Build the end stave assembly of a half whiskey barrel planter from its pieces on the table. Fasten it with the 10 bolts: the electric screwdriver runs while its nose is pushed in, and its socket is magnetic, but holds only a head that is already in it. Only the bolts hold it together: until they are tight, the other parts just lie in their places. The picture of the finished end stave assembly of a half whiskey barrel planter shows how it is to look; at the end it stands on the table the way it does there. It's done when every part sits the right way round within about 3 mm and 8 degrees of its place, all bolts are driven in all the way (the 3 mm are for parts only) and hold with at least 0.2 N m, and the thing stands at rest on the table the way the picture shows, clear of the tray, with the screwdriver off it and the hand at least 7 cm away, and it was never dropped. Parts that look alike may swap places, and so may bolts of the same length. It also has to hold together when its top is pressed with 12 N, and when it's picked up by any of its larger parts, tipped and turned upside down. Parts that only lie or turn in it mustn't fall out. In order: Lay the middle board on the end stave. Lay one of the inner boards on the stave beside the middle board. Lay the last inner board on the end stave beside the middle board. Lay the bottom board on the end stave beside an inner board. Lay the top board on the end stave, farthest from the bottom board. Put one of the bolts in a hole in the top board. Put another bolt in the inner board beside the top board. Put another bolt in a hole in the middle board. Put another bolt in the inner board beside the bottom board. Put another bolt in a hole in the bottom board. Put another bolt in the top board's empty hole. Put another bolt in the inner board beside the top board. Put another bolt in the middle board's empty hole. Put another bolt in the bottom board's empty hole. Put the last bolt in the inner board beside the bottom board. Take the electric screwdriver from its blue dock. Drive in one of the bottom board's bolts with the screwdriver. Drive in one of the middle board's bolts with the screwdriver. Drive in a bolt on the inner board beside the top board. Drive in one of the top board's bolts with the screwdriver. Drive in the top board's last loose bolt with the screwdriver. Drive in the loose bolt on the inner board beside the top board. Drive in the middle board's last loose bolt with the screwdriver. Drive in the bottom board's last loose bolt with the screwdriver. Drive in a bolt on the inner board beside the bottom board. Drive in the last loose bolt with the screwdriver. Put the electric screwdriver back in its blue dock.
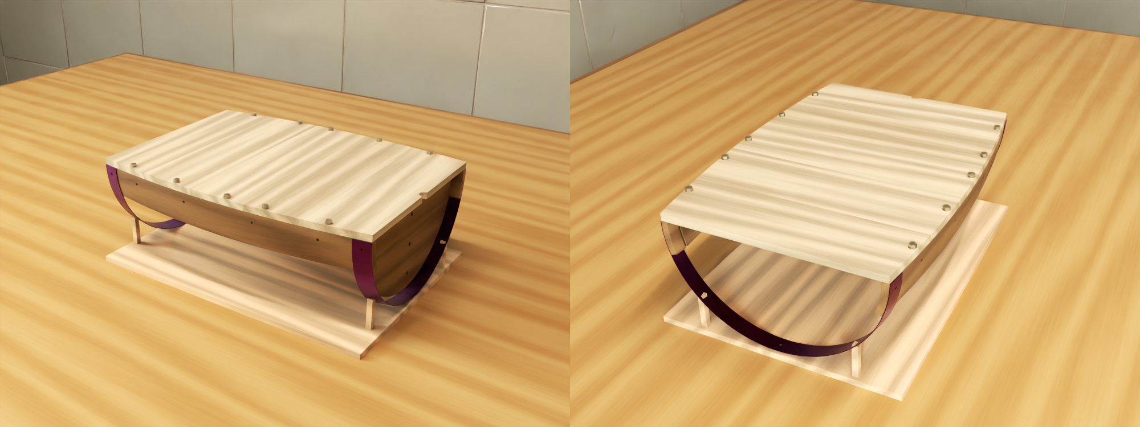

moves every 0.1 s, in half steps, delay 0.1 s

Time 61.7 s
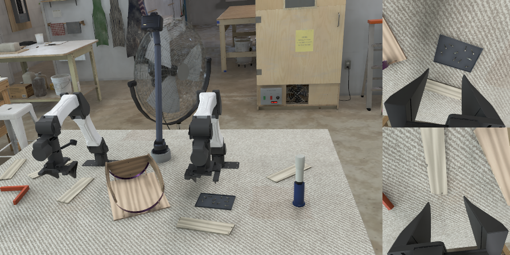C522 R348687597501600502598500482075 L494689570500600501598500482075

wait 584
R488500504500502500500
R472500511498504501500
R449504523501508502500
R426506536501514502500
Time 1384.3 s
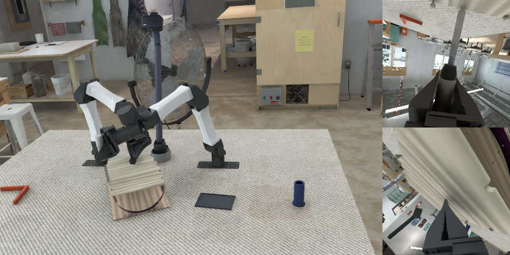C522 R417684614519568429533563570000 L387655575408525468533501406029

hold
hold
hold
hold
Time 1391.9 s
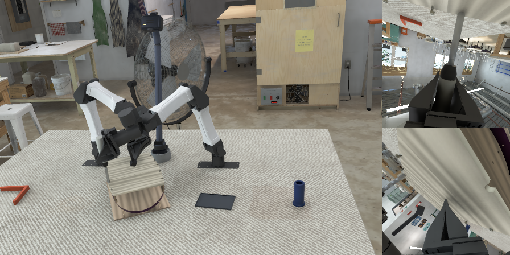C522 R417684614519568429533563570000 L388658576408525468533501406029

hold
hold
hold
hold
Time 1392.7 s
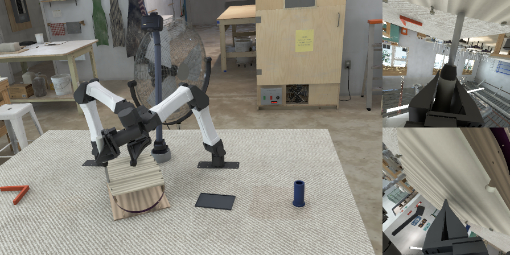C522 R417684614519568429533563570000 L388658576408525468533501406029

hold
hold
hold
hold
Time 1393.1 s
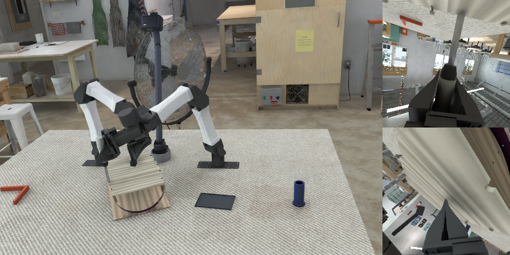C522 R417684614519568429533563570000 L388658576408525468533501406029

hold
hold
hold
hold
hold
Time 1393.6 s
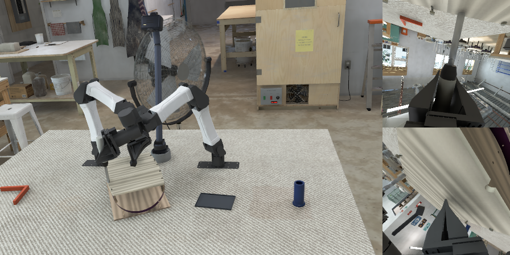C522 R417684614519568429533563570000 L388658576408525468533501406029

hold
hold
hold
hold
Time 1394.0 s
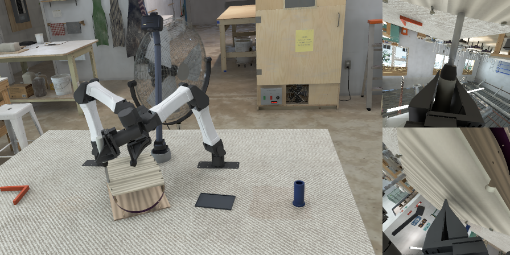C522 R417684614519568429533563570000 L388658576408525468533501406029

hold
hold
hold
hold
hold
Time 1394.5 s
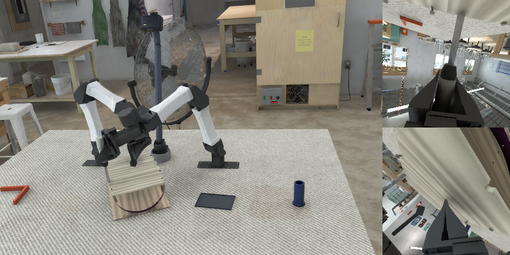C522 R417684614519568429533563570000 L388658576408525468533501406029

hold
hold
hold
hold
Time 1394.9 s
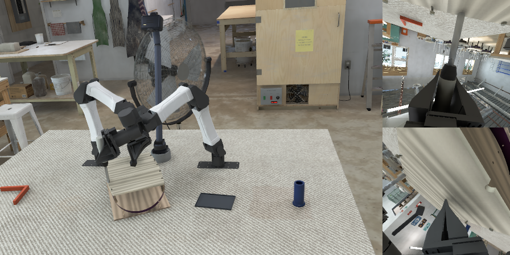C522 R417684614519568429533563570000 L388658576408525468533501406029

hold
hold
hold
hold
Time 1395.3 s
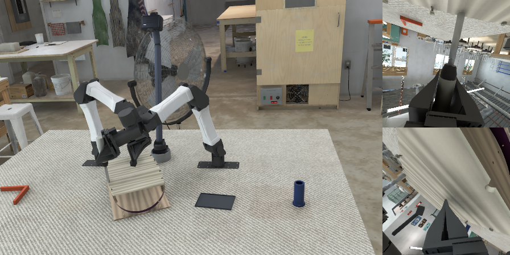C522 R417684614519568429533563570000 L388658576408525468533501406029

hold
hold
hold
L540656519531496456500
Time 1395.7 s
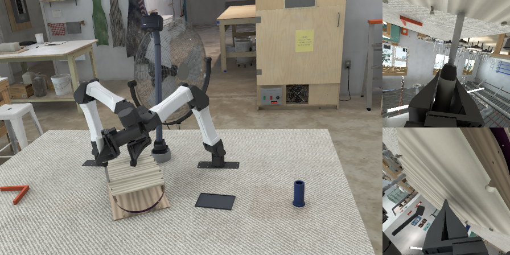C522 R417684614519568429533563570000 L388658576408525468533501406029

L523588506516498475500
L509512495503498496500
L498434492488498516500
L493376490475500529500
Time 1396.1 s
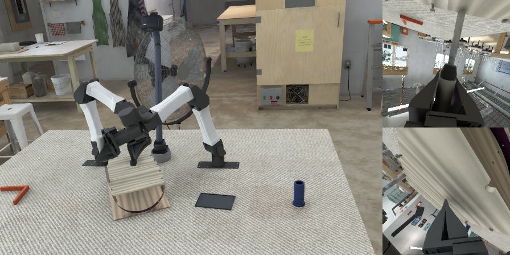C522 R417684614519568429533563570000 L388656575408523468533501406029

L493336490469500539500
L493312495465500544500
L494302497463500545500
L496306493465500544500
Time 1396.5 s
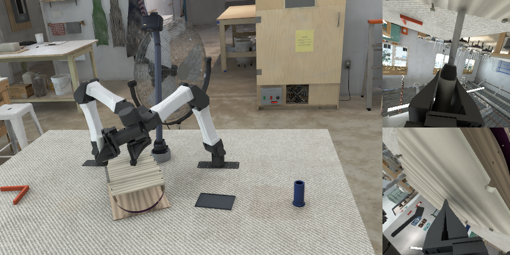C522 R417684614519568429533563570000 L388653575408521468533500406029

L499330494470500537500
L501380502481500524500
L505422504489500513500
L505446509494504506500
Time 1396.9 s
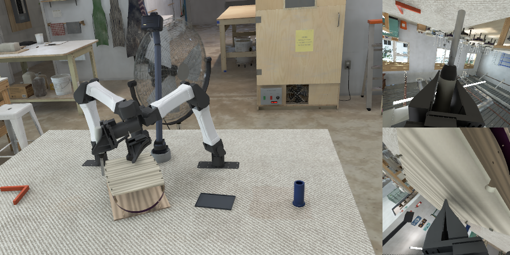C522 R417684614519568429533563570000 L387646574407517467533498406029

L494462519495516503500
L486464533491530505500
L474460553489546508500
L474458557487550509500
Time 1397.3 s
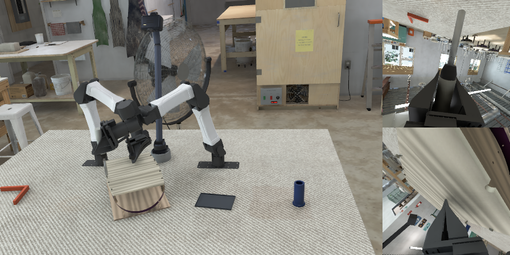C522 R417684614519568429533563570000 L386648580404523481519499402029

L479458550488544511500
L484462534488532511500
L489468517
L493468504
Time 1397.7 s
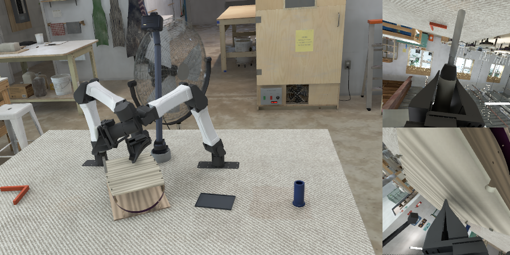C522 R417684614519568429533563570000 L384650588403524501499499400029

L495466498
hold
hold
hold
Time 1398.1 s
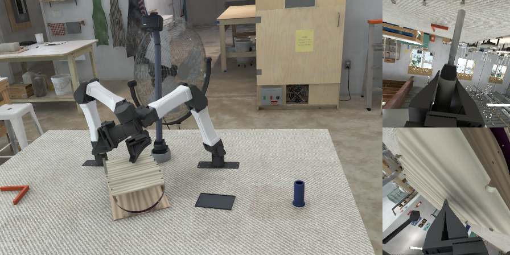C522 R417684614519568429533563570000 L384652588403524501499499400029

hold
hold
hold
hold
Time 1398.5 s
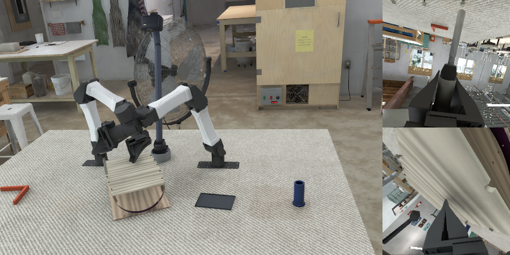C522 R417684614519568429533563570000 L384652588403524501499499400029

hold
hold
hold
hold
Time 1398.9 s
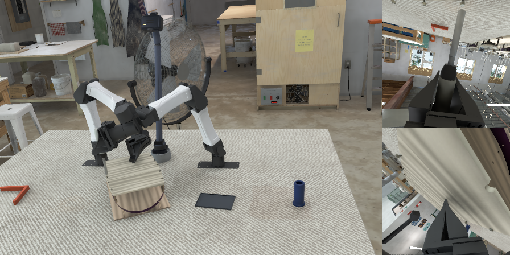C522 R417684614519568429533563570000 L384652588403524501499499400029

hold
hold
hold
hold
hold
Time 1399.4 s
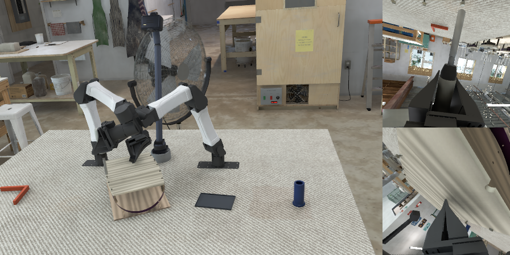C522 R417684614519568429533563570000 L384652588403524501499499400029

hold
hold
hold
hold
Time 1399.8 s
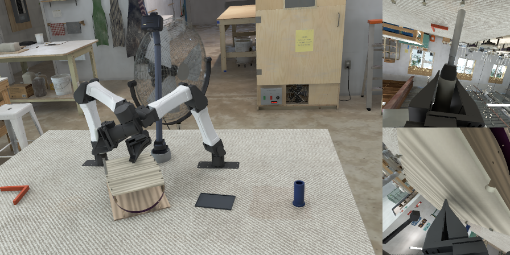C522 R417684614519568429533563570000 L384652588403524501499499400029

hold
hold
hold
hold
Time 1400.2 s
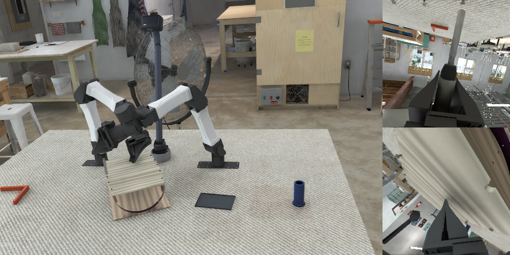C522 R417684614519568429533563570000 L384652588403524501499499400029

hold
hold
hold
hold
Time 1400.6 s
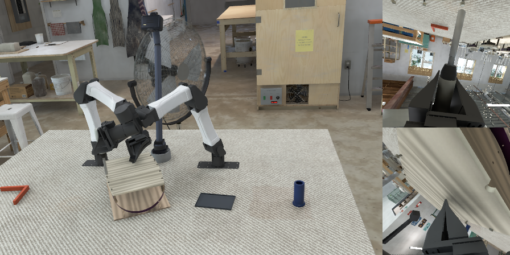C522 R417684614519568429533563570000 L384652588403524501499499400029

hold
hold
hold
hold
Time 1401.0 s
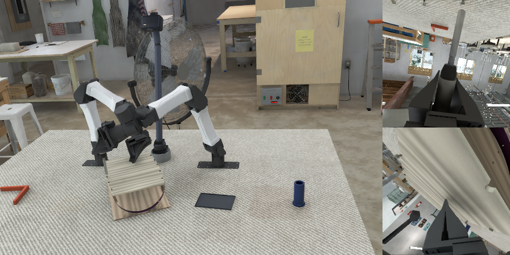C522 R417684614519568429533563570000 L384652588403524501499499400029

hold
hold
hold
hold
